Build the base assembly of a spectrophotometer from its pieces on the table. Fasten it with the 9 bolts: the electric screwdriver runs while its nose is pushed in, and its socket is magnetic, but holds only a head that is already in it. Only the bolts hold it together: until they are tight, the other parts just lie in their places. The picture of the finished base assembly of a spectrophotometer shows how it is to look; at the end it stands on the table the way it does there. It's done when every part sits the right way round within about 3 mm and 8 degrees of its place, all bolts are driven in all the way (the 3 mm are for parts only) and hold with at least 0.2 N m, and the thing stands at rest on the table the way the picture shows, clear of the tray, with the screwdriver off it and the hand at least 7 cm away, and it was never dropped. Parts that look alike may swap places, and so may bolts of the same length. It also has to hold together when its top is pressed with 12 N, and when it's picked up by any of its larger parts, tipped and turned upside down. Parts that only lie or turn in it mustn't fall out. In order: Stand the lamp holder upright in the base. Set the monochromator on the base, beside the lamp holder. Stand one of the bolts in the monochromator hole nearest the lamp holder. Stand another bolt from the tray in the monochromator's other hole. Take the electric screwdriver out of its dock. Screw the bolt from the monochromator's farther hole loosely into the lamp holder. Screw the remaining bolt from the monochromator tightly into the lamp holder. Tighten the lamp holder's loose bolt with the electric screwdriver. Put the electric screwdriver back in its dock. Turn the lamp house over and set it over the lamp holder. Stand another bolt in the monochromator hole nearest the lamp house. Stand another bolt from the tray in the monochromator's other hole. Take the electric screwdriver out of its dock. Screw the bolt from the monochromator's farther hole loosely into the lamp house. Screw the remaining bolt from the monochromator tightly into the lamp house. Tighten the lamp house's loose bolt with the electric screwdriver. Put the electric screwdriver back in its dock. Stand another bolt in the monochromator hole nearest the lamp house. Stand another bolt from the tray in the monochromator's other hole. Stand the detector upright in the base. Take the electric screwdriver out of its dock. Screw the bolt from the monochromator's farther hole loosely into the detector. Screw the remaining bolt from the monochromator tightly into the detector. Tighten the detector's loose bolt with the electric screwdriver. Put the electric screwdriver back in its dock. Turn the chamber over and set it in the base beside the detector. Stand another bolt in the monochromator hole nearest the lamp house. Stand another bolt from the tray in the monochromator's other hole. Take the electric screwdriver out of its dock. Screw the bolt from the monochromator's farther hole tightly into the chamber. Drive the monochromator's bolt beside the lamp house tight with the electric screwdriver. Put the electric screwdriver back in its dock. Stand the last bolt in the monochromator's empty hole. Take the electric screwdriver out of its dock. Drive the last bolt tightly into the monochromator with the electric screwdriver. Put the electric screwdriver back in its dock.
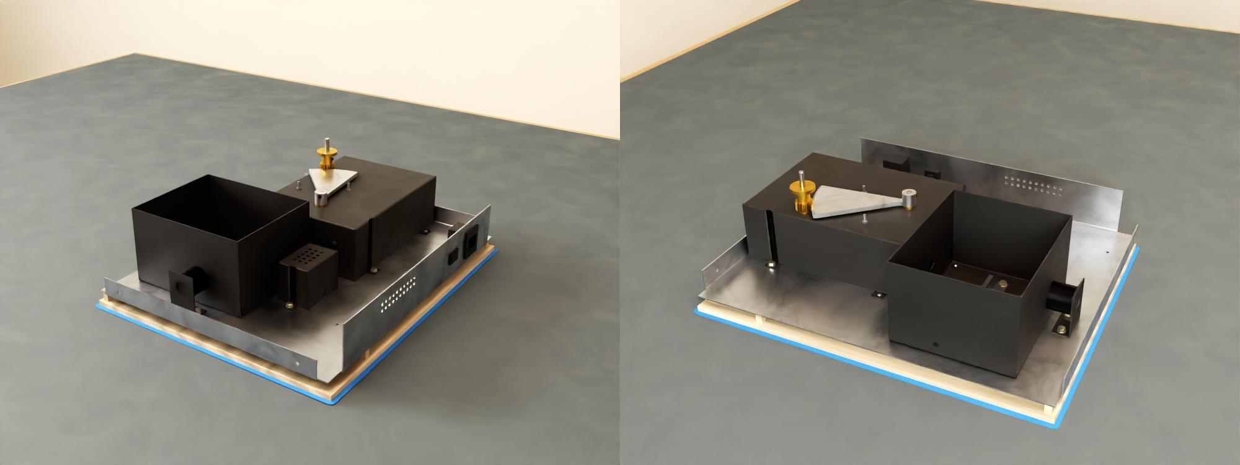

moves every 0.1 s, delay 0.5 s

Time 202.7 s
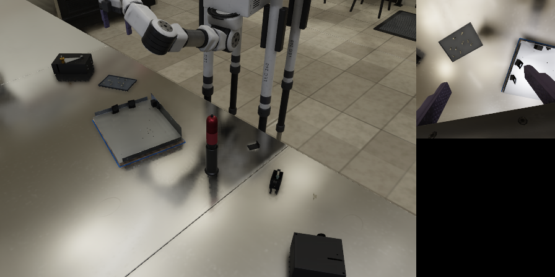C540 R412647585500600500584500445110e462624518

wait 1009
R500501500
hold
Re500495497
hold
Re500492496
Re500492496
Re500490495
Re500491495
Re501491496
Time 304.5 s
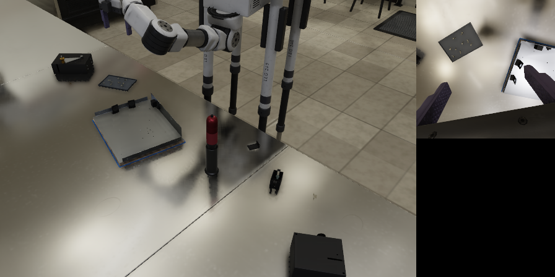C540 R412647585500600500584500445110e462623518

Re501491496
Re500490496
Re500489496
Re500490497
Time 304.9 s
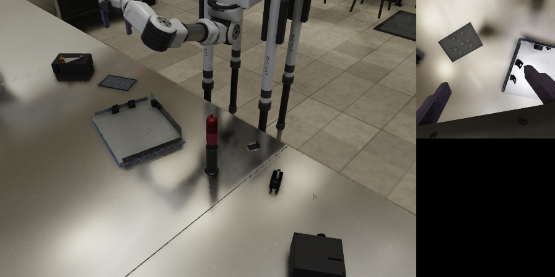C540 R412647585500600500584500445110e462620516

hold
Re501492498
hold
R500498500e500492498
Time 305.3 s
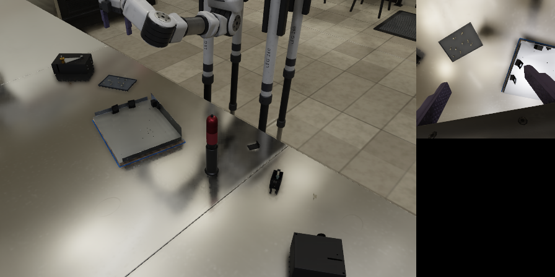C540 R412647585500600500584500445110e462616515

hold
hold
Re500497499
hold
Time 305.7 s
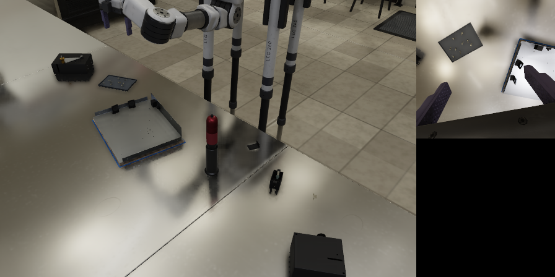C540 R412648585500600500584500445110e462612514

hold
hold
hold
hold
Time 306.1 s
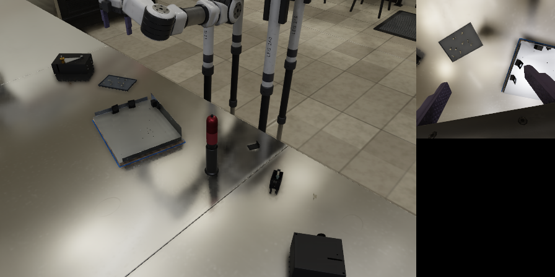C540 R412647585500600500584500445110e462610513

hold
hold
hold
hold
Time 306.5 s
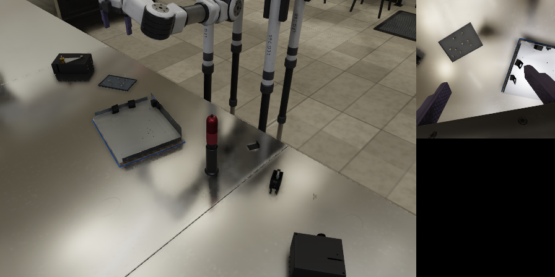C540 R412647585500600500584500445110e462609513

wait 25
B500501500
B501506500
B503514500
B505522500
B506528500
B506533500
B507536499
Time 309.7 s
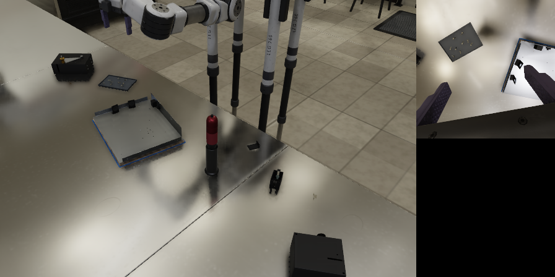C540 R412647585500600500584500445110e462609513

B508538499
B508538500
B507535500
B506530500
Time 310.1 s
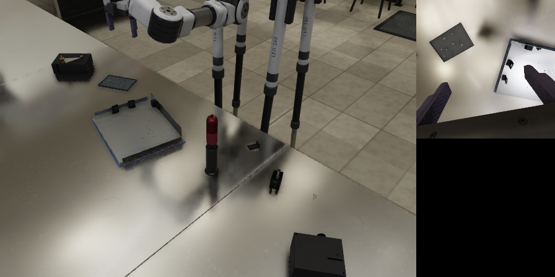C540 R419647577500600500584500445110e469609507

B505525500
B504518500
B502510500
hold
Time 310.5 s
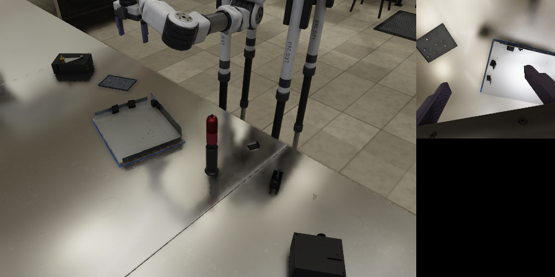C540 R431647566500600500584500445110e480609495

hold
hold
hold
hold
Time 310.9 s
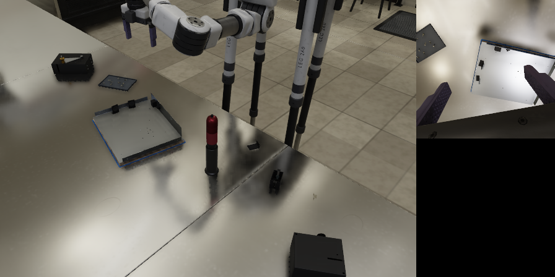C540 R439647559500600500584501445110e489609487

hold
hold
hold
hold
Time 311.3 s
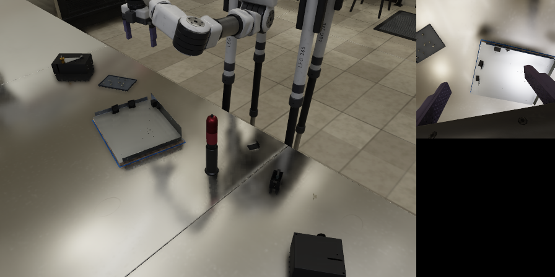C540 R439647559500600500584500445110e489609486

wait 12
R502501498500498500500e504496498
R505502494500494501500e512487494
R510503487501488501460e522485487
R518505478501480502460
R524508471501474502460
R527510467502470503500
